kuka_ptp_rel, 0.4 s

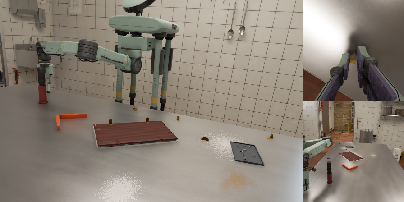R joints 8 106 92 100 75 85 -146, 490 -439 32, 0 0 -100, 63 -78 0, 13. Torso joints 544. Base. Camera 1539 603 403, -91 -31 -29, -34 94 8

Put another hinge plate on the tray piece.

PTP_REL {A1 1.37, A2 -0.22, A3 0.56, A4 -0.36, A5 0.27, A6 -0.41, A7 -0.89}
